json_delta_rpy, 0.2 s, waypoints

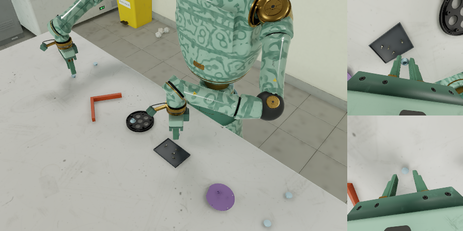R 500 -465 808, 0 0 -100, -24 -97 0, 40. L 460 156 817, -1 0 -100, -71 -70 1, 21. Camera 989 649 1630, -51 -49 -71, -69 72 0

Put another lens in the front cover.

{"right": {"position": {"x": 0.4, "y": 0.7, "z": -0.4}, "rotation": {"roll": 0.1, "pitch": -0.3, "yaw": 0.3}}, "left": {"position": {"x": 24.0, "y": -90.4, "z": 0.7}, "rotation": {"roll": -0.5, "pitch": -0.5, "yaw": -16.7}, "grip": 0.17}}
